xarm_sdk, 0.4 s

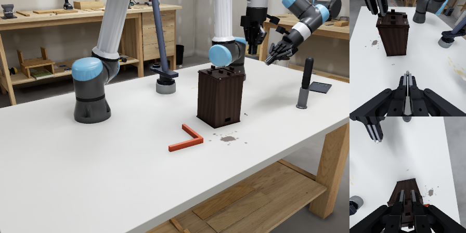R 443 93 282, 0 0 -100, 94 -34 0, 13. L 417 251 206, -27 -71 -65, -95 28 9, 2. Camera 1212 -871 544, -72 55 -42, 61 79 0
right.set_servo_cartesian([443.1, 92.7, 282.1, -179.9, 0.0, 70.0])
right.set_gripper_position(129)
left.set_servo_cartesian([416.8, 250.9, 206.4, 171.8, -49.1, -100.3])
left.set_gripper_position(17)

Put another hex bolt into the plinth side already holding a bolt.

right.set_servo_cartesian([443.2, 92.6, 281.9, -179.8, -0.1, 70.1])
left.set_servo_cartesian([449.5, 163.9, 232.7, 177.6, -62.0, -107.4])
left.set_gripper_position(0)
